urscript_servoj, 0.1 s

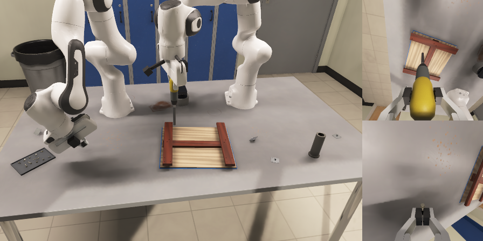R joints -17 15 -8 140 30 52 -59, 438 -479 841, -18 49 -86, -12 85 51, 2. L joints 75 15 -29 97 6 71 -35, 475 -108 1114, 0 4 -100, -98 -18 -1, 34. Camera 1417 -241 1576, -82 14 -55, 16 99 2
servoj([-0.2932, 0.2703, -0.1312, 2.4480, 0.5229, 0.9084, -1.0339]) # right
rq_move(250) # right
servoj([1.3062, 0.2617, -0.5072, 1.7000, 0.1080, 1.2344, -0.6185]) # left
rq_move(146) # left

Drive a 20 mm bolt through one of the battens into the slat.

servoj([-0.2685, 0.2930, -0.0998, 2.4072, 0.6175, 1.0555, -0.8183]) # right
rq_move(254) # right
servoj([1.3060, 0.2613, -0.5071, 1.6984, 0.1083, 1.2364, -0.6189]) # left
rq_move(255) # left
